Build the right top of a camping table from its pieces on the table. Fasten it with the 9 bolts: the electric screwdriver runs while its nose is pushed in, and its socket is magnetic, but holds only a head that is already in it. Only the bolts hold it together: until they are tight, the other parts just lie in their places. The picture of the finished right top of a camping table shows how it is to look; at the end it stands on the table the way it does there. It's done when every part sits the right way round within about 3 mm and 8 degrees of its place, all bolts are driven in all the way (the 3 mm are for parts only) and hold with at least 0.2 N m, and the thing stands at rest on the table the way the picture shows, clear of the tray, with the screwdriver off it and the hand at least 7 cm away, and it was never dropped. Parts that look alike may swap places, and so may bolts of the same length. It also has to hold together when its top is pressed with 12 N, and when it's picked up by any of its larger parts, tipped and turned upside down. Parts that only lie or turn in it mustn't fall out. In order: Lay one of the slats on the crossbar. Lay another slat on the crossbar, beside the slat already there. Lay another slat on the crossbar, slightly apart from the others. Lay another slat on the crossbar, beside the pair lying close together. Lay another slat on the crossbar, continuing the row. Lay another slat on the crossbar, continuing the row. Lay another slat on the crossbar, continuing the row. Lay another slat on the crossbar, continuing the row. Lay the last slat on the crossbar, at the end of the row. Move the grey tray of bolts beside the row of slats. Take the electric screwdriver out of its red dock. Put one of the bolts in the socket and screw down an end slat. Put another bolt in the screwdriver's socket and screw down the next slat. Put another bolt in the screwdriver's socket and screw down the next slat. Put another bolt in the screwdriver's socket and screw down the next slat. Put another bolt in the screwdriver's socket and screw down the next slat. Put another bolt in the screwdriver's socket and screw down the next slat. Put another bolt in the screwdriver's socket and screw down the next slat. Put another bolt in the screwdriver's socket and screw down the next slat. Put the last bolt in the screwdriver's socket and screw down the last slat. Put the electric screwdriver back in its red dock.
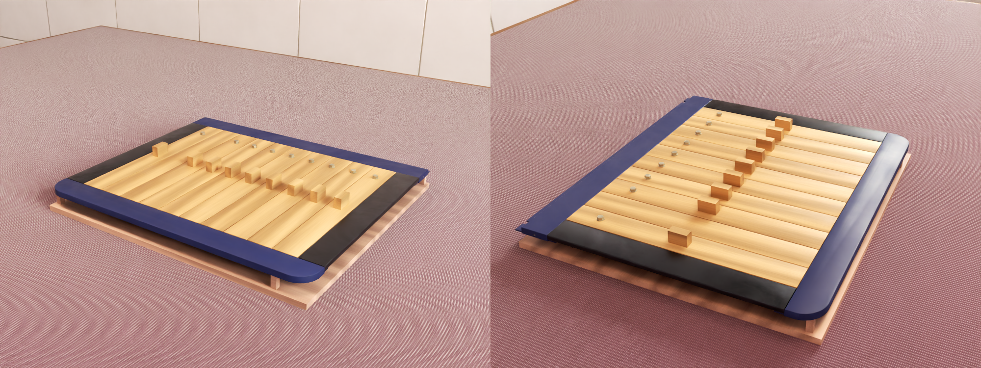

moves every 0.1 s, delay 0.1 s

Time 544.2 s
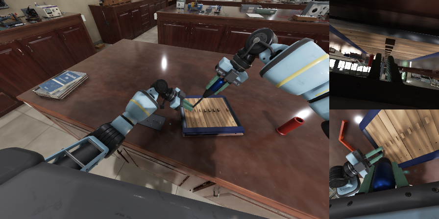C550 R555583350458591504584541463035e604549277 L540615352581558490512500599015e449595297 E512550

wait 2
R501496500 L497499500
R502494499 L493498500
R509492496500500497500 L487497500504503501500
R518491491500500493500 L483497500510508502500e484498503
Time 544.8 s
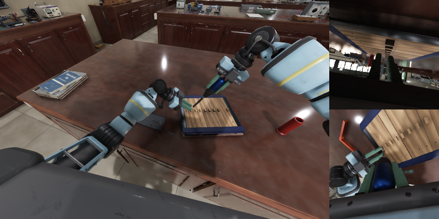C550 R555581350458591504584540463035e604549277 L538615352581558490513499599015e448596297 E512550

R529492484499500487500 L479498498521516504500
R538496478498500482500 L476499495531524506496
R541499476498500480500 L475502493535531508500
R541501476498499480500 L474503493537535509500
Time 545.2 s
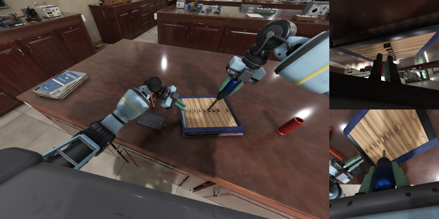C550 R569579342479598503591520463035e610544273 L528614351574567491540467585011e440595298 E512550

R532506482498500484500 L474503493536537509500
R519511489498500490500 L473504493534539510500
R509512495499500495500 L473504493532542510500
R503510499 L474503493529543510500
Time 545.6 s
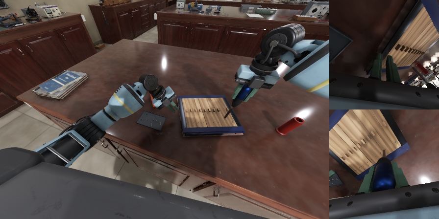C550 R581583335499600500593500463035e616543268 L516616348558581493580444523011e430591301 E512550

R500506499 L474502493527544510500e481484507
L473502494526545510500
L473502494523546511500
L473503493521548511500
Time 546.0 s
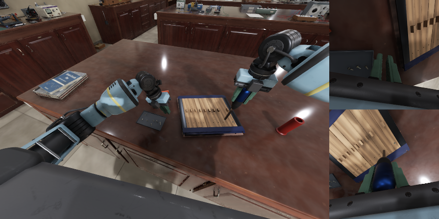C550 R581585335500600500593500463035e616544268 L505617346541591495577463448011e422585304 E512550

L473502494518549511500
L473501494516549512500
L474500493513548512500
L475501494510547511500
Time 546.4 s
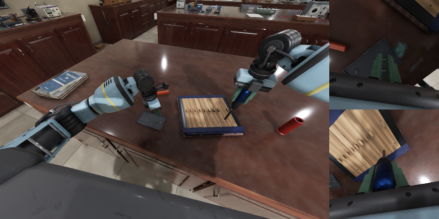C550 R581585335500600500593500463035e616544268 L493618343522598498522493403011e416580306 E512550

L475502494507546511500
L476503494506546511500e490485503
L481508496504536509500
L488514497502523506500
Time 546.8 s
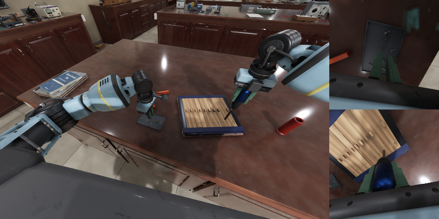C550 R581585335500600500593500463035e616544268 L482619341505600500456502410011e412574307 E512550

L494515498500511503500
L498512499500504501500
L500506500
L501502500
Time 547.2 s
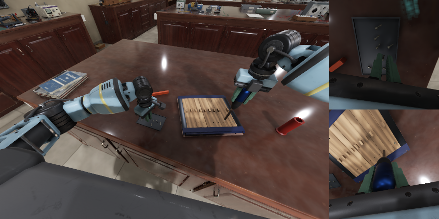C550 R581586335500600500593500463035e616544268 L480625340500600500443500418011e410574306 E512550

hold
hold
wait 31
L499502500
R499500500 L499505500
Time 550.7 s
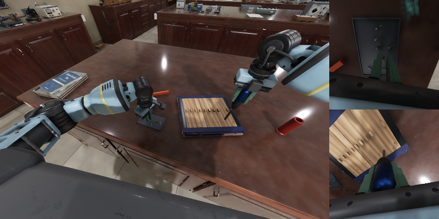C550 R581586335500600500593500463035e616544268 L480625340500600500443501418011e411574306 E512550

R499501499 L498508500500501501500
R499502498 L498511500
R499502498 L499511500
R499502499 L499507500
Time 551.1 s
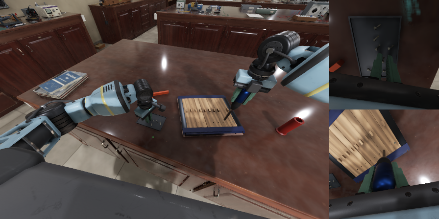C550 R581586335500600500593500463035e616544268 L480628340500600500442500418011e411576306 E512550

R499502499 L500504501
L500502500
R500501500 L500502500
R500501501
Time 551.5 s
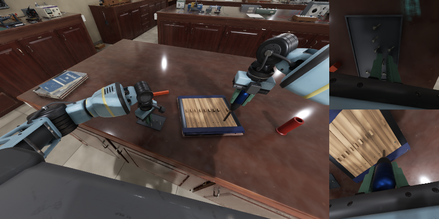C550 R580587335500600500593500463035e617545268 L479630340500600500442500418011e411577306 E512550

R500502500 L500502500500500500497
R500501500
R500501500 L500502500500500500497
hold
